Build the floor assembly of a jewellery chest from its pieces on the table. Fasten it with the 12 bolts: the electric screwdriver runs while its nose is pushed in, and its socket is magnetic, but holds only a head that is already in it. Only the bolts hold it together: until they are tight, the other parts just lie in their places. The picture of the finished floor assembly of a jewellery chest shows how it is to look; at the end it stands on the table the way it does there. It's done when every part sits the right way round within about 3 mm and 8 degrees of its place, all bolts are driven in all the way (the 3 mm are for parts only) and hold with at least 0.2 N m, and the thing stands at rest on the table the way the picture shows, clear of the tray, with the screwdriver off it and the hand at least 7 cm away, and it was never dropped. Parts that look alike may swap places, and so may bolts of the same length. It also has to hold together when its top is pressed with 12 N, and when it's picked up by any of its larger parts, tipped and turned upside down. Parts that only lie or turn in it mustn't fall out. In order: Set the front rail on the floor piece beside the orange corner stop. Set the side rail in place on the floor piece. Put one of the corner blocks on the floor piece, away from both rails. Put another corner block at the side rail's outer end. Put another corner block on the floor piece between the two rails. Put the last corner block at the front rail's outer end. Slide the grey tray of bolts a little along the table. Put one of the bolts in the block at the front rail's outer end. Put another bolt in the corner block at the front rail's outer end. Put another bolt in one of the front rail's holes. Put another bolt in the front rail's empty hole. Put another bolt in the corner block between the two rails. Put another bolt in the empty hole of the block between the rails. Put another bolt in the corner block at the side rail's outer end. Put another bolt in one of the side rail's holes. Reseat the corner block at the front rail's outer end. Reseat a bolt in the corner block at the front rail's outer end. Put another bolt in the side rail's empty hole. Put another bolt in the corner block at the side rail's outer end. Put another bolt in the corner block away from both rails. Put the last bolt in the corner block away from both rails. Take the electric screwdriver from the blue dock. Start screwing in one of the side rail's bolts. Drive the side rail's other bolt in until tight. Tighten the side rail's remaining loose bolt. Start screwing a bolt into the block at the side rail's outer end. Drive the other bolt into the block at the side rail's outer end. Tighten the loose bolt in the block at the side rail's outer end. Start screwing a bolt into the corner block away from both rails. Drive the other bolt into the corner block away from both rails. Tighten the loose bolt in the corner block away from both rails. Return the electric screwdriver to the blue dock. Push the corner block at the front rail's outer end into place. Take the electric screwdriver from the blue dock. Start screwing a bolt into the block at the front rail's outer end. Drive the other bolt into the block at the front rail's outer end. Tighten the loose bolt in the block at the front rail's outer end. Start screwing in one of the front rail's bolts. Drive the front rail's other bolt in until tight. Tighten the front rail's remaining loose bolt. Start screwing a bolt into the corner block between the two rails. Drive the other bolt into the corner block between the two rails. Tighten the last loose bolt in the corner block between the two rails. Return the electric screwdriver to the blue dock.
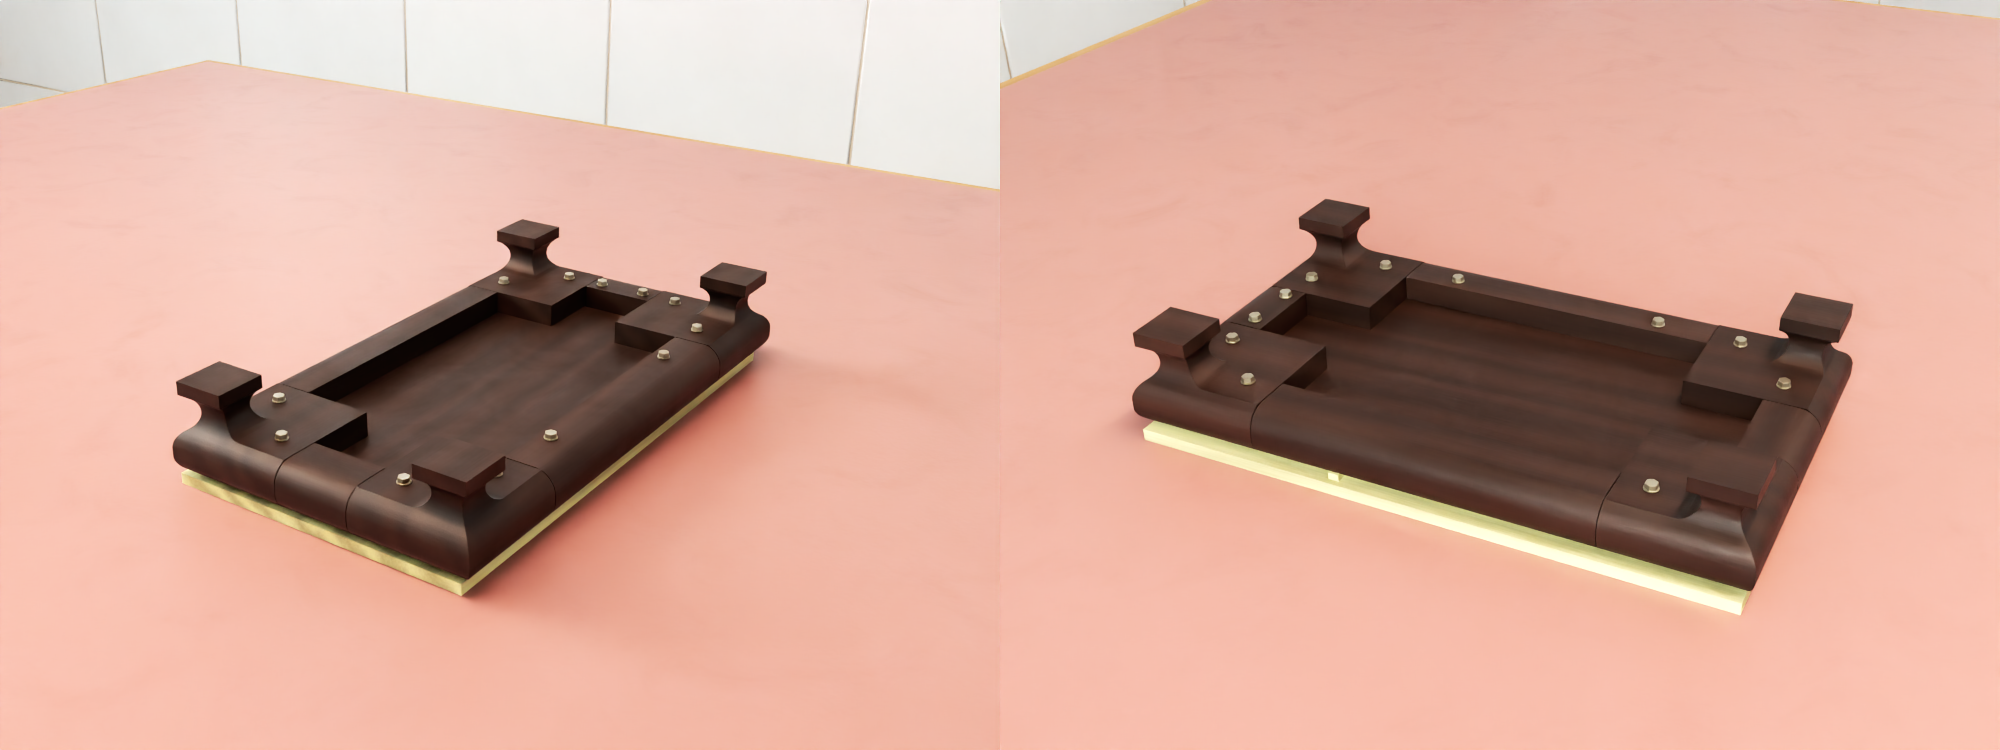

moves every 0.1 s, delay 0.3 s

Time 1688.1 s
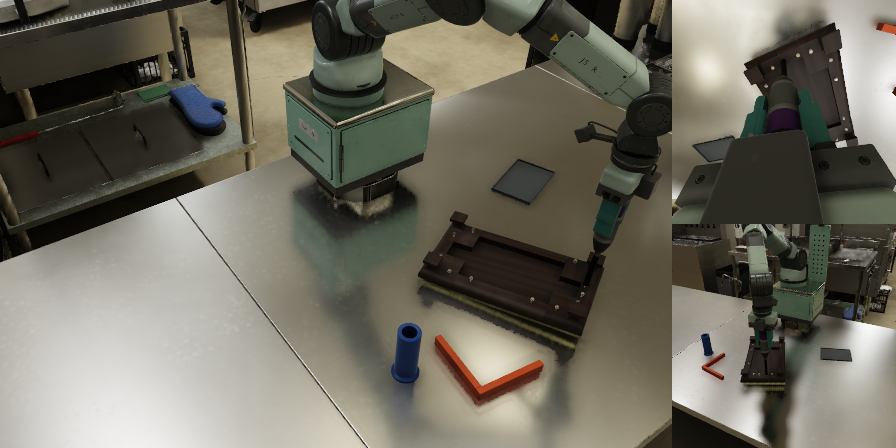C540 R615671451500600500433500425033e547577479

R500501500
R500503500
R500503500
R499502500
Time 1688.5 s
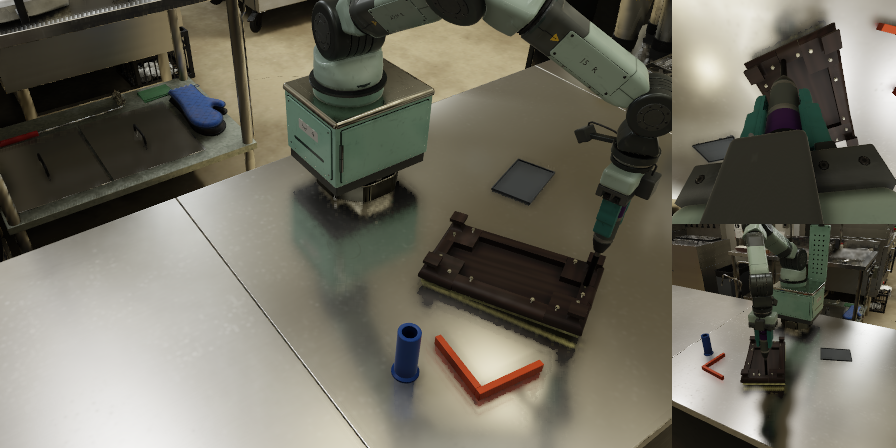C540 R615671451500600500433500425033e548577479

R499500500
R500500500
R500500500
R499501500
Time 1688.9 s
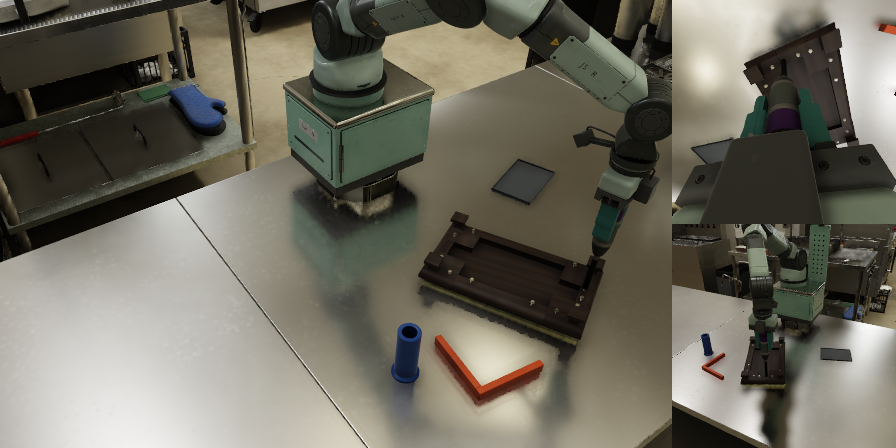C540 R615673451500600500433500425033e548578479

hold
R499502500
hold
hold
